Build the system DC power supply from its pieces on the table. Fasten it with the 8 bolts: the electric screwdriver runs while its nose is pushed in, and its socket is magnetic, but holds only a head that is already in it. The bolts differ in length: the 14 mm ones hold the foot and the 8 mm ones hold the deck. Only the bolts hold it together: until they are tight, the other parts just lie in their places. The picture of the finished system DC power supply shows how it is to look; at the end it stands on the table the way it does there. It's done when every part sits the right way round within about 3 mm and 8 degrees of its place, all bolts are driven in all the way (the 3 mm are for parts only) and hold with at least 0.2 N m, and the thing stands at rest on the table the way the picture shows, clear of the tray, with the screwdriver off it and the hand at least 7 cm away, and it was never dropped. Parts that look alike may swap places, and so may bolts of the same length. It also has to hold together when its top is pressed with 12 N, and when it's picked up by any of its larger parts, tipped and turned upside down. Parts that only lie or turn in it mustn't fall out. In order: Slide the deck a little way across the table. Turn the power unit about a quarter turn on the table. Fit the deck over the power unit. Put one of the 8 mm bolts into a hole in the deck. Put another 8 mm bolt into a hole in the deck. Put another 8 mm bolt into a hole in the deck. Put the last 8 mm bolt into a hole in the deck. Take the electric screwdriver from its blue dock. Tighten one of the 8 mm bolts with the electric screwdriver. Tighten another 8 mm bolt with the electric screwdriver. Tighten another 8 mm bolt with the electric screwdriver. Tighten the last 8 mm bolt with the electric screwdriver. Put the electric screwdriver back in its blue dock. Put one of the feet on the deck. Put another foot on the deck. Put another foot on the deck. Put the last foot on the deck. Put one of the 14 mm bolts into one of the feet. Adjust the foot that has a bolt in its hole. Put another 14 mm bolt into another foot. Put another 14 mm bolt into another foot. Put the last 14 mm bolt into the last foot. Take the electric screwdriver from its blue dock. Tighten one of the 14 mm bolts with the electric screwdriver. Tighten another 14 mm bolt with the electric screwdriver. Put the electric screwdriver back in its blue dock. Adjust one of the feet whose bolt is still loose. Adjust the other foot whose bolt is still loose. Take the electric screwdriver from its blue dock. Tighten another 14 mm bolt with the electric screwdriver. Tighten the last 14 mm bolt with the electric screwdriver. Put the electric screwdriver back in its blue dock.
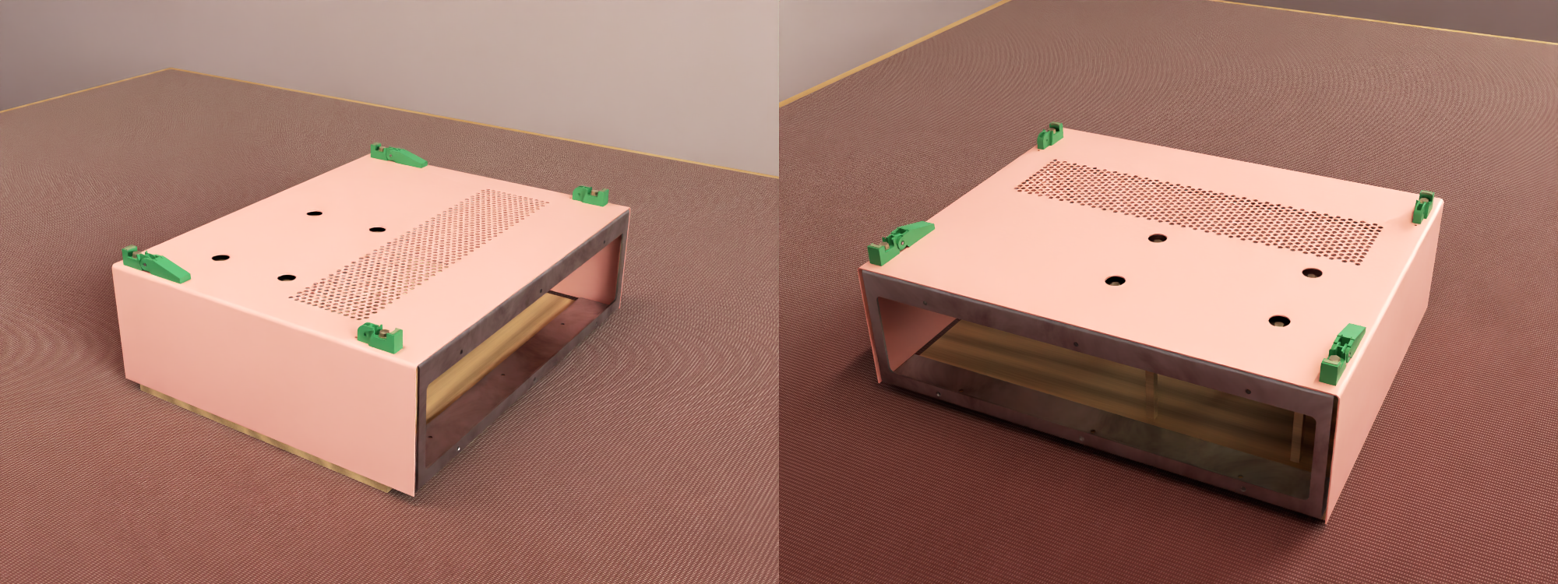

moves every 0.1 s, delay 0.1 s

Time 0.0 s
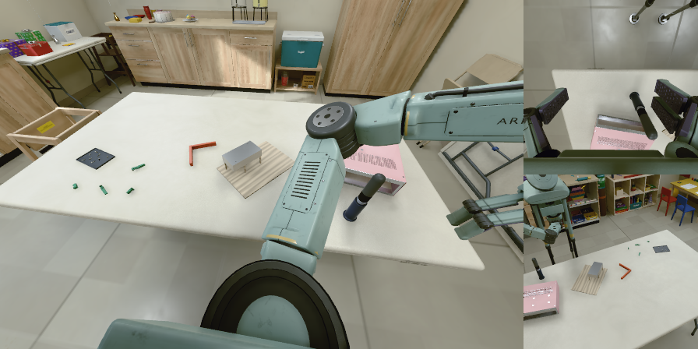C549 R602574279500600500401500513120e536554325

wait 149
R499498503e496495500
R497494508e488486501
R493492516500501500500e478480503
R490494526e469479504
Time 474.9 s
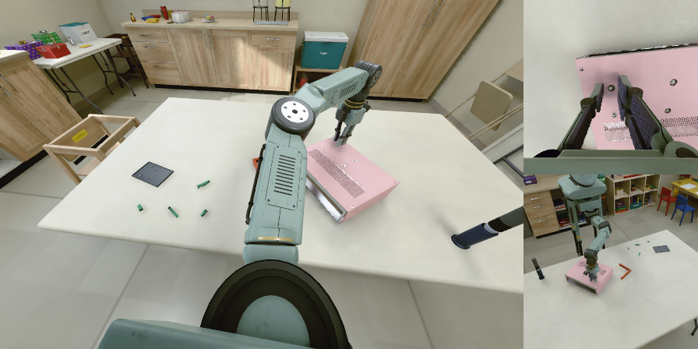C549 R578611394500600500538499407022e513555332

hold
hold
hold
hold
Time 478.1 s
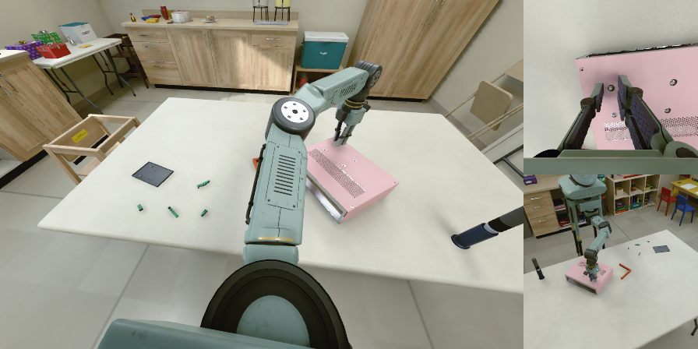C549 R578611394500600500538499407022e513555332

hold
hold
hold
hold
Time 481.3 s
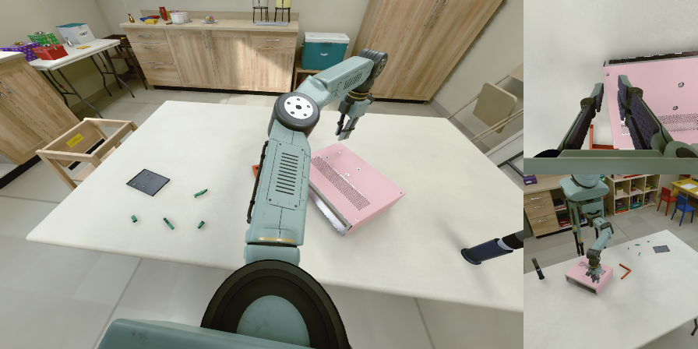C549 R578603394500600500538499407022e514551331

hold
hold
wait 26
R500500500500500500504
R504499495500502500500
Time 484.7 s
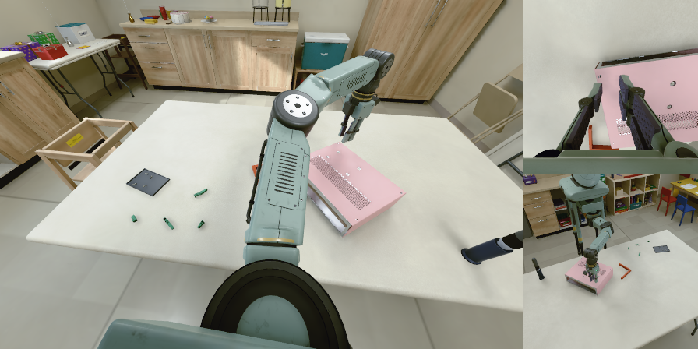C549 R583602388500600500531499405027e514549330

R529491464500512500503
R531491462500513500500
R529490462500513500503
R529489461499514500500
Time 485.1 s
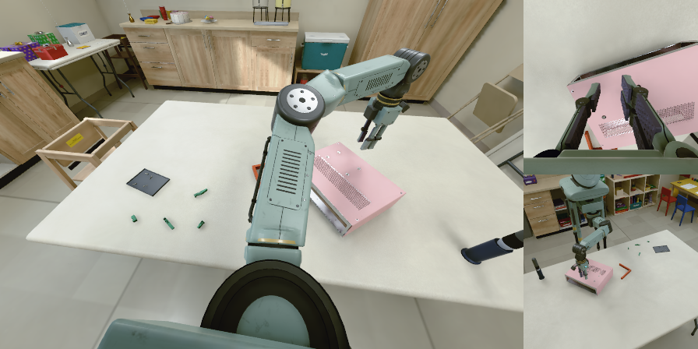C549 R596598372500600500512500401034e517545328

R529489461499514500503
R530490461500513500500
R531491460500513500500
R531491461499513500503
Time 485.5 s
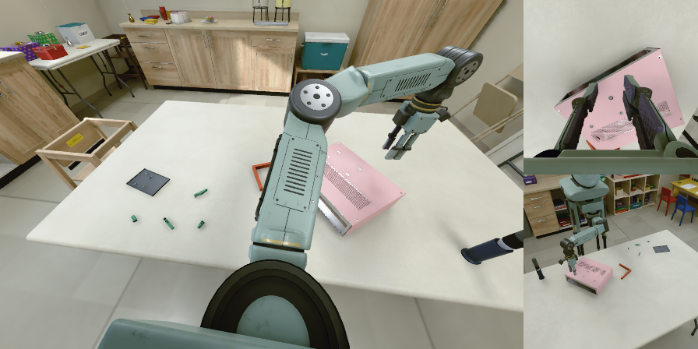C549 R609593354500600500491500400040e525543325

R530490462499513500505
R530490461500513500500
R530491460500513500503
R530491460500514500500
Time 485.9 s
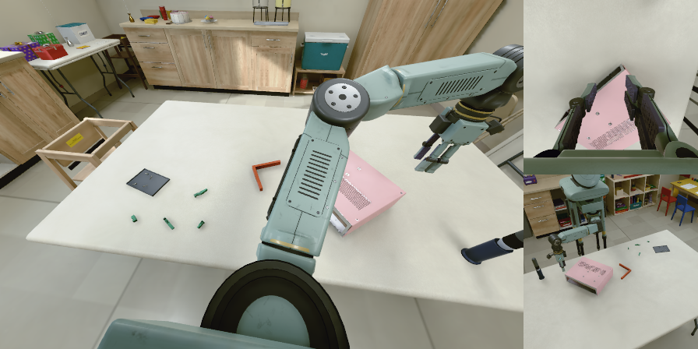C549 R623589337500600500471500404046e536541320

R529491462500514500500
R530491461500513500500
R531491459500513500504
R531490460500513500500
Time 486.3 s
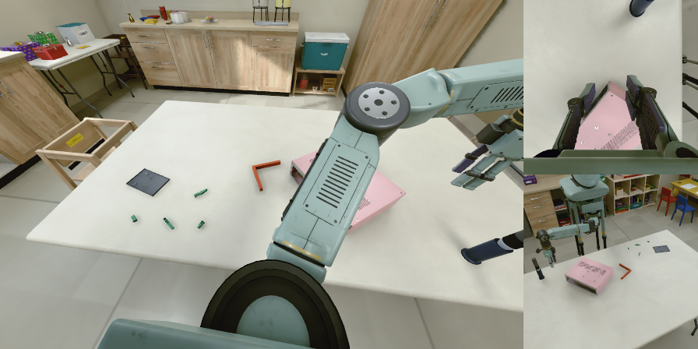C549 R636585319499600500452500412049e549541312

R532490460500514499500
R531490460500514499500
R529490461500513500503
R527492465500511500500
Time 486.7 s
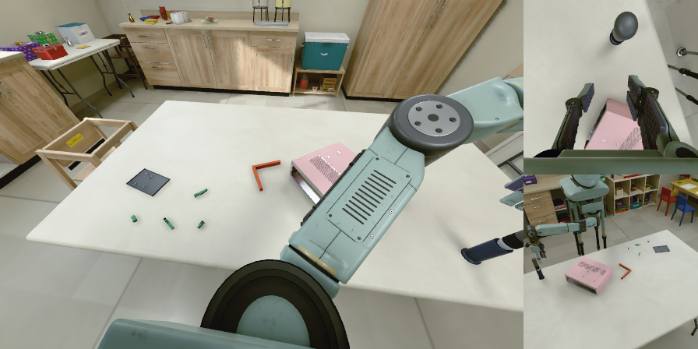C549 R650580302500600500435500424053e564541299

R524494469500510500500
R518495477500508500500
R512496484501505499500
R507499492501503499500
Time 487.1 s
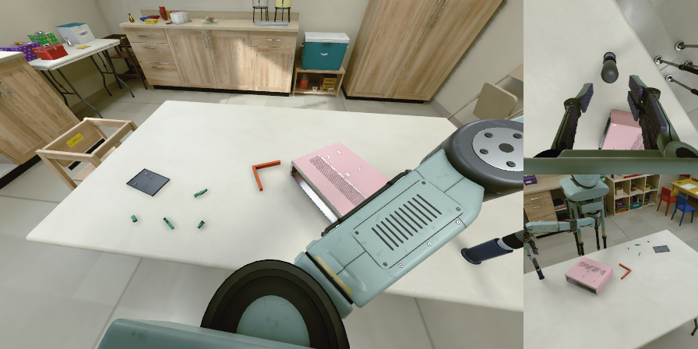C549 R659577289499600500425499434055e573542286

R502500498500501500504
hold
hold
R500500500500500499496
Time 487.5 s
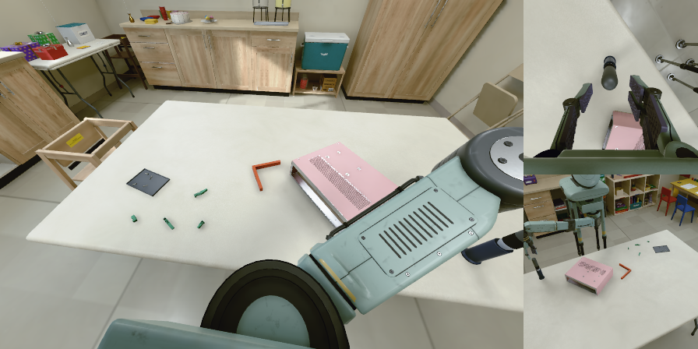C549 R660577288499600500424499435059e574542285

hold
R500499500500500500500
hold
hold
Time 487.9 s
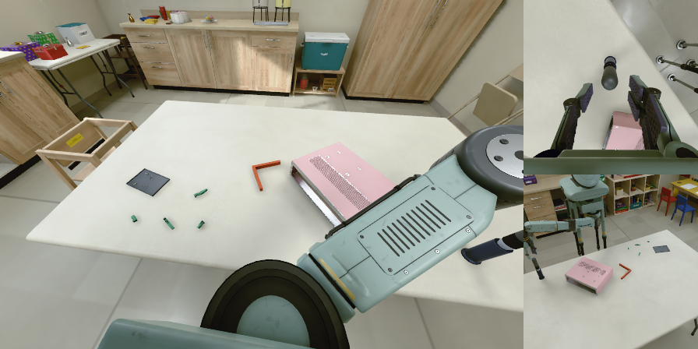C549 R660577288500600500424500435056e574542285

hold
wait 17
R500501500
R500505501
R500511501
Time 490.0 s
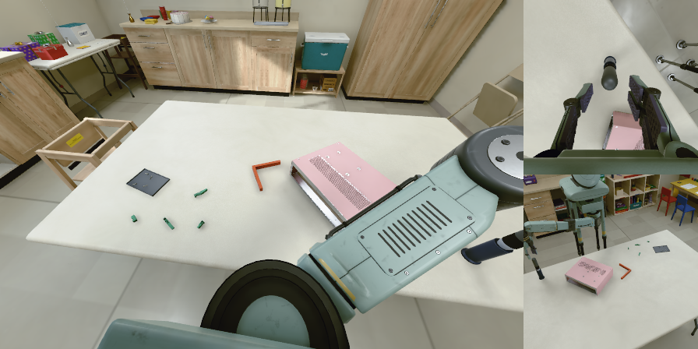C549 R660578288500600500424500435056e573542286

R500518501
R500524502500500500496
R499528503
R499530502500500500494
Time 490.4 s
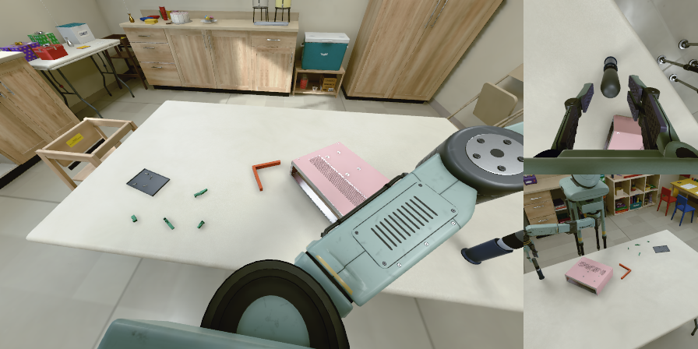C549 R660588289500600500424500435052e572546292

R499532501
R499532500
R500526500
R500518499
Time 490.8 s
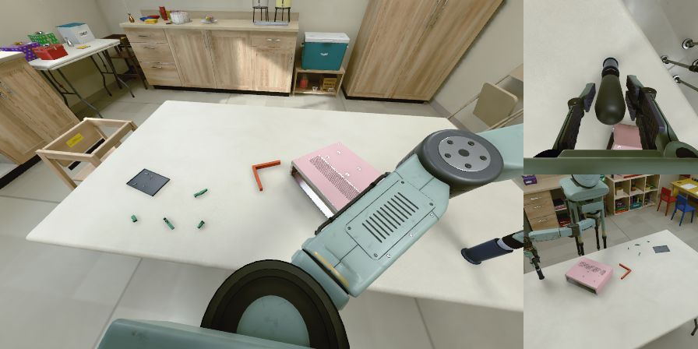C549 R660601289500600500424500435048e570551296

R500510499
R500504500500500500503
R500500501500500500503
R500499500500500500460
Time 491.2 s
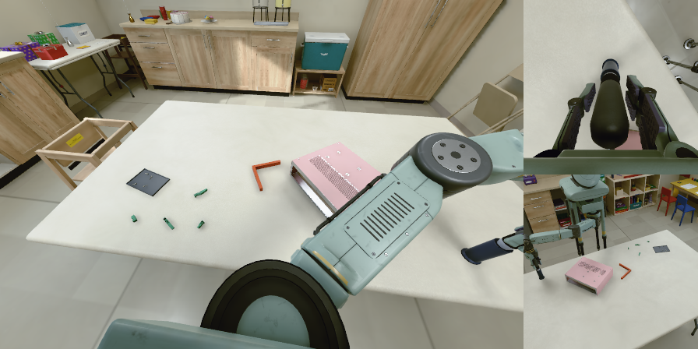C549 R660604289500600500424500435048e570553297

R500499500500500500460
R500500500500500500460
R500500500500500500461
hold
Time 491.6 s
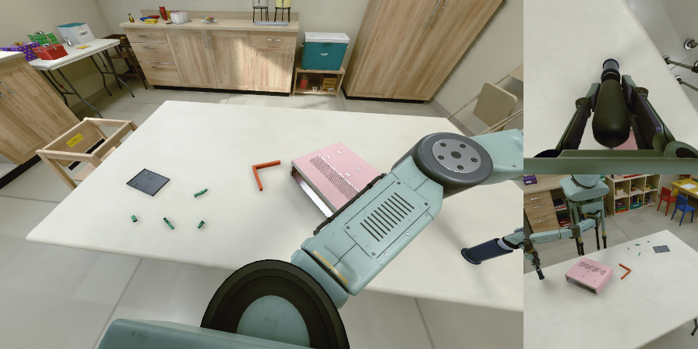C549 R660604289500600501424500435032e570552297

hold
hold
hold
hold
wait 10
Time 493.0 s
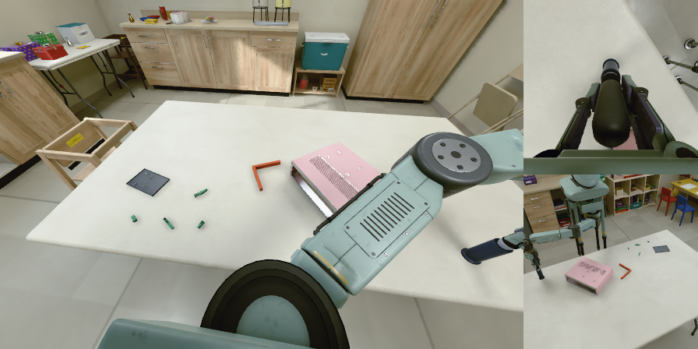C549 R660604289500600501424500435032e570552297

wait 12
R500499500
R500494500
R500486500
R500475500
R500467500
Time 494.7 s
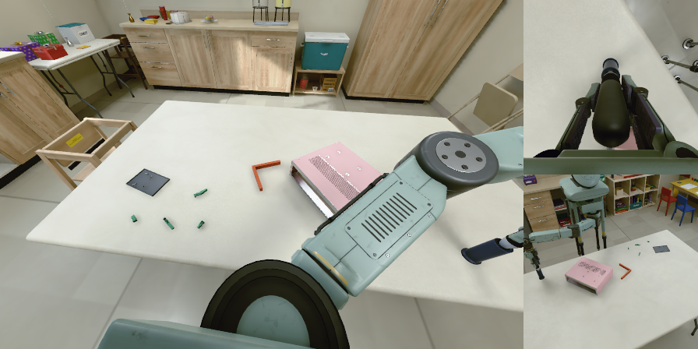C549 R660598289500600500424500435032e571550295

R500463501
R501463500
R501465500
R501469499
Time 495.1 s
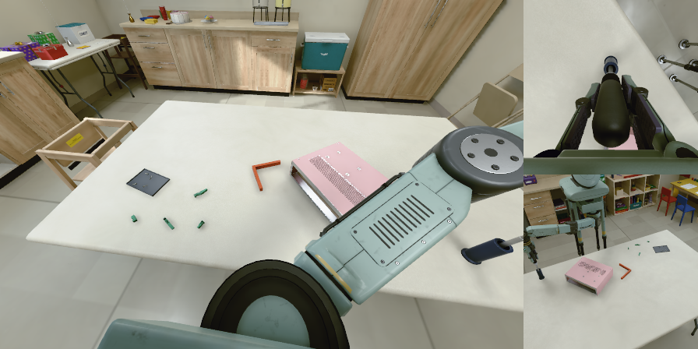C549 R660583289500600500424500435032e572544289

R500477499500500500500
R499484500
R499492500
R500497500
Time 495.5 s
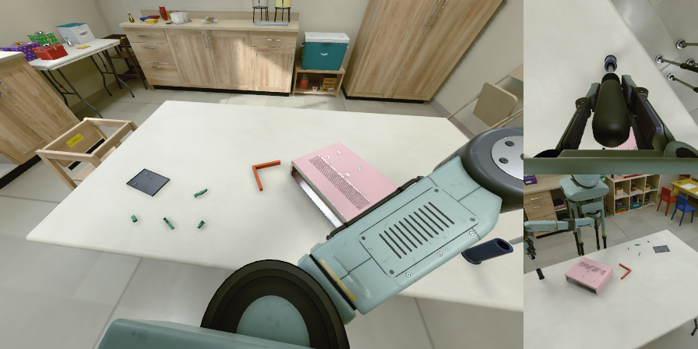C549 R660576289499600500424500435032e574542285

hold
hold
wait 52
R498497501
R494494504
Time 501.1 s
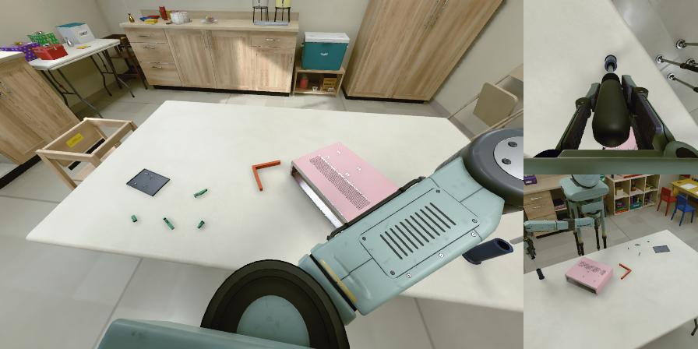C549 R660576289499600500424500435032e574541285

R488492509500501500500
R479493516
R471495522499501500500
R465496527499502500500
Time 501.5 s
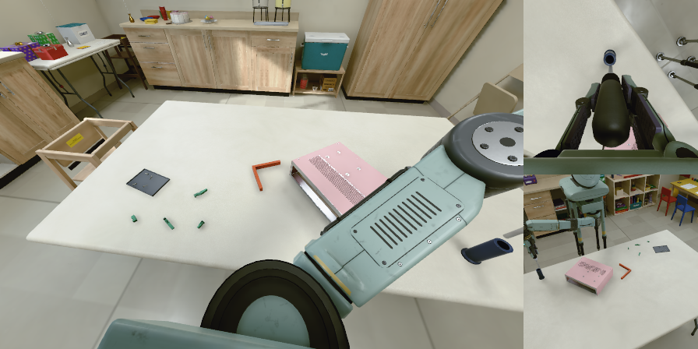C549 R653573294500600501423500436032e565538296

R462497529e461490535
R462498529500502501500
R461499530500502501500
R461498531
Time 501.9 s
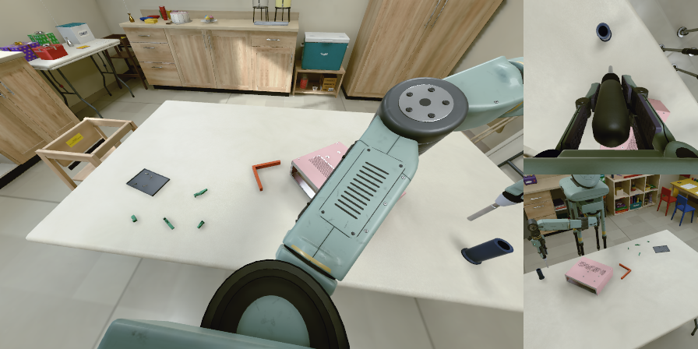C549 R637572307500600501421500438032e547535310

R461498531499502501500
R461499530
R461500530500502501500
R462499529
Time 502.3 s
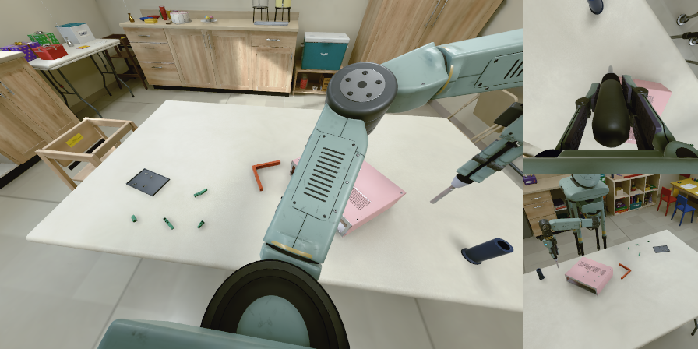C549 R619572321500600500420500440032e530534319

R462498529500502500500
R461499531500502500500
R461499531500502501500
R460498531
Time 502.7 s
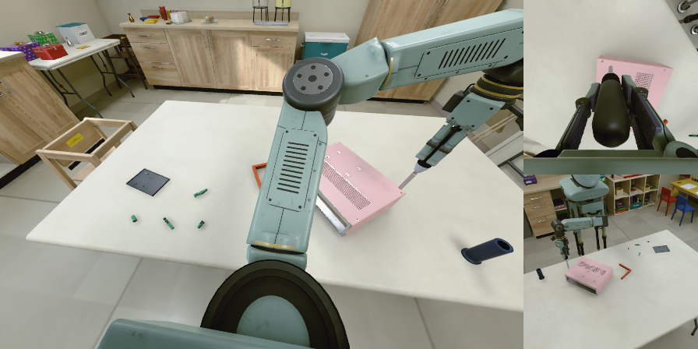C549 R602572334500600501418500443032e514535324

R460497531500502500500
R459498532500502500500
R462501530
R466505527500501501500
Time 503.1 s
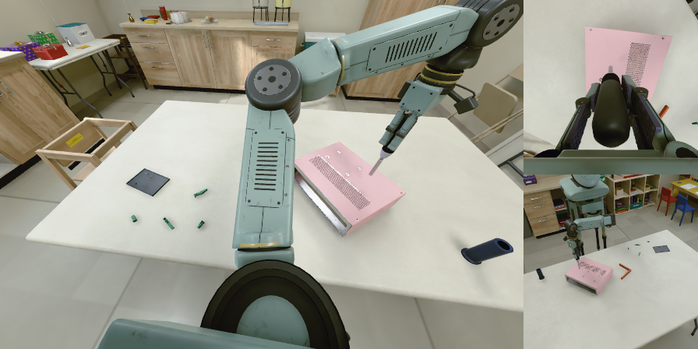C549 R584572348500600500417500445032e499537326

R474507520500502501500
R483508513
R490508507
hold
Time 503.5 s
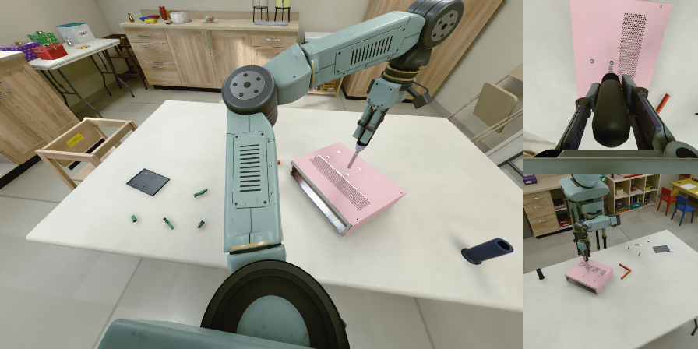C549 R574576356499600500416499446032e492539327

hold
hold
hold
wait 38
R501501498
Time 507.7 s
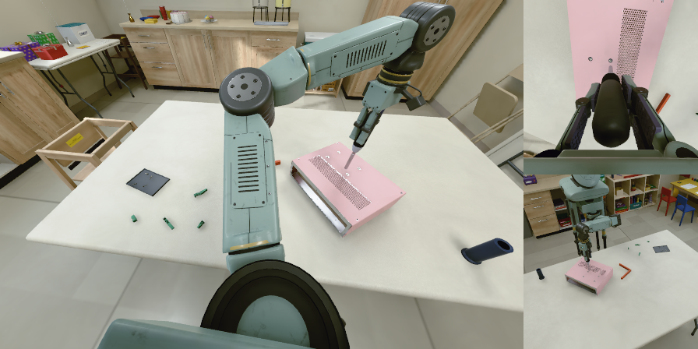C549 R574576356499600500416499446032e492539327

R503503494
R505504493
R505505493
R503505495
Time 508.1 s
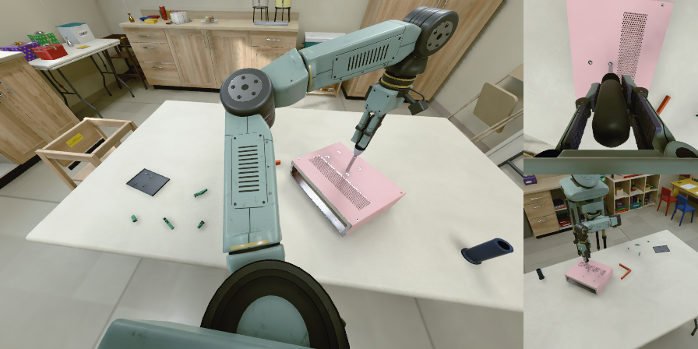C549 R575579353499600500416499446032e492540327

R501503498
R500501500
R500500500
hold
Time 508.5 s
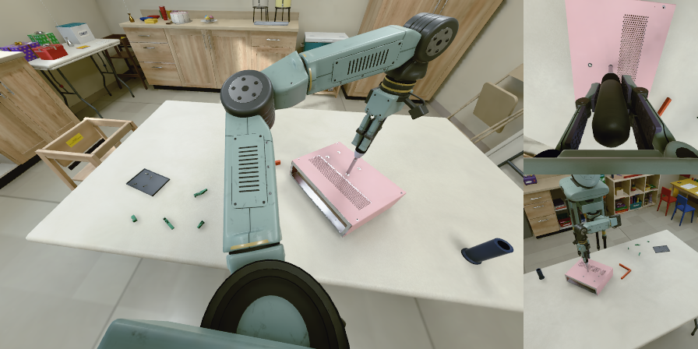C549 R576580353499600500416499446032e492540327

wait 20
R500500500
R500501500
R500502500
R500502499
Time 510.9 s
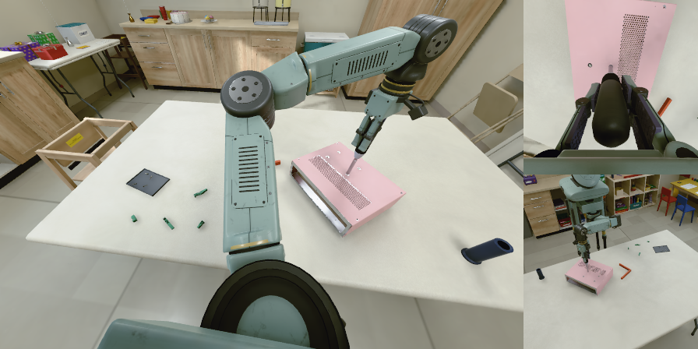C549 R576581353499600500416499446032e492541328

hold
R501501498
hold
hold
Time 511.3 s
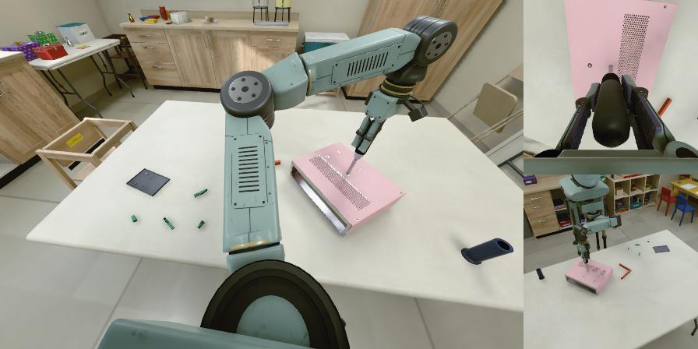C549 R576581352499600501416499446032e492541327

hold
R500501500
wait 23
R500500500
hold
R501500499
hold
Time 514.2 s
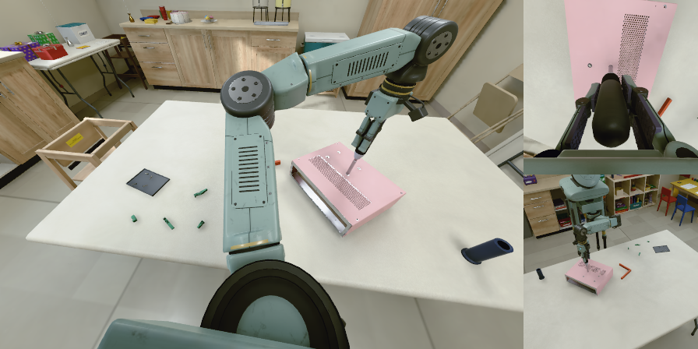C549 R576581353499600501416499446032e492541327

hold
R500500499
hold
R500499498
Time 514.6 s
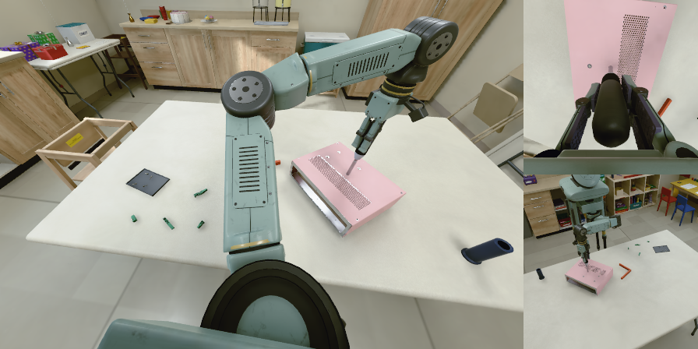C549 R576581352499600501416499446032e492541327

R500500499
R500500500
hold
R500501500
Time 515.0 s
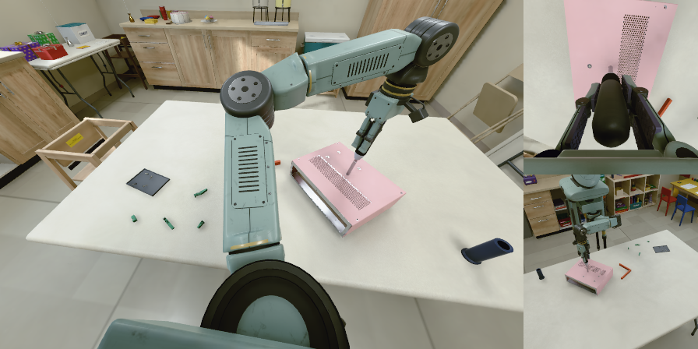C549 R576581352499600501416499446032e492541327

hold
R500500500
hold
hold
hold
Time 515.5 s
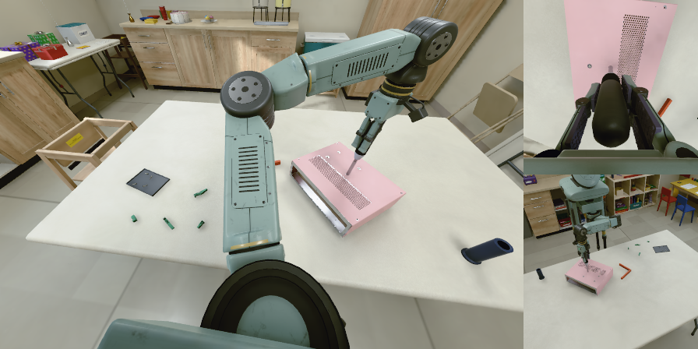C549 R576581352499600501416499446032e492541328

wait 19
R500501500
R500502500
R500503500
hold
R500503500
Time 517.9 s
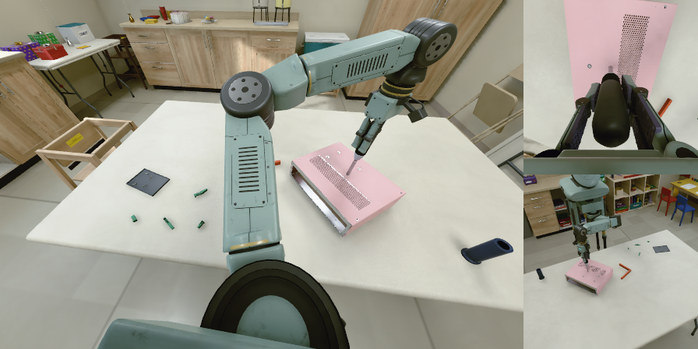C549 R576582352499600501416499446032e492541328

R500504500
hold
hold
hold
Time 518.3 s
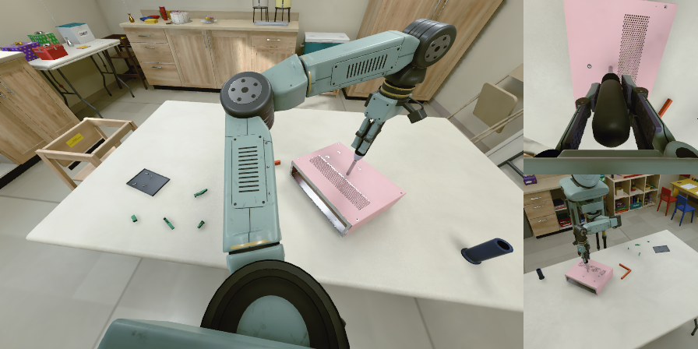C549 R576582352499600501416500446032e492541328

hold
R500504500
hold
hold
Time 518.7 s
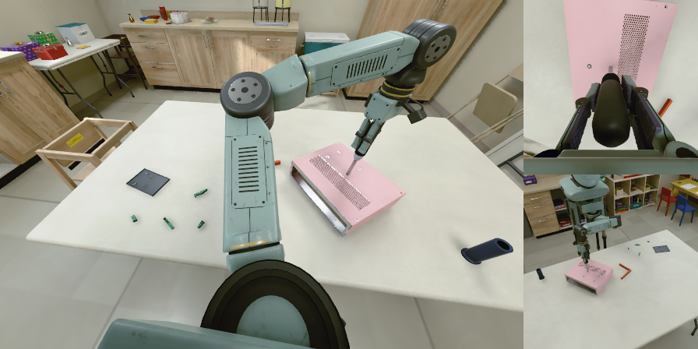C549 R576582352499600501416500446032e492541328

hold
hold
R500504500
hold
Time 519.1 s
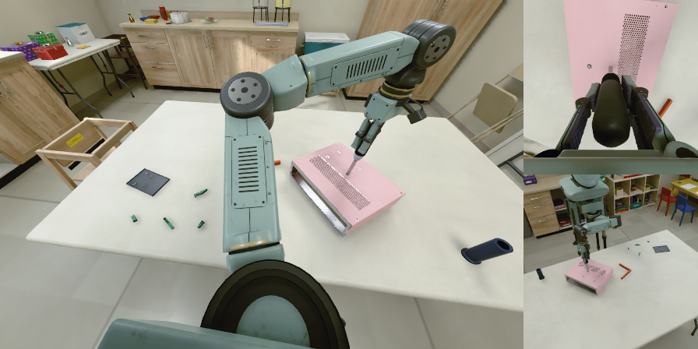C549 R576582352499600501416500446032e492541328

hold
hold
hold
R500504501
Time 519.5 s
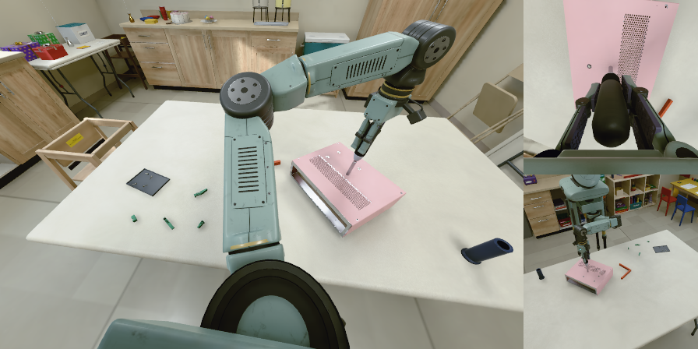C549 R576582352499600501416500446032e492541328

hold
hold
hold
R500504500
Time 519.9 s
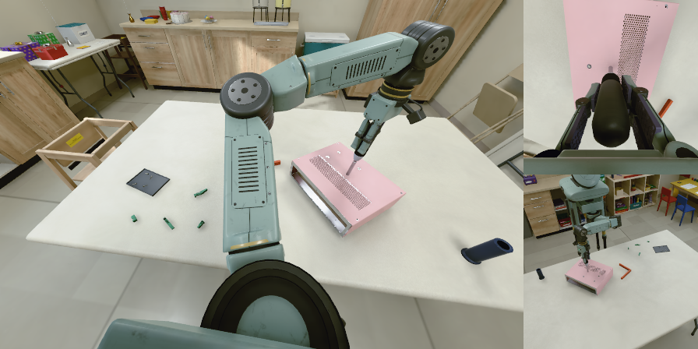C549 R576582352499600501416500446032e492542328

hold
hold
hold
hold
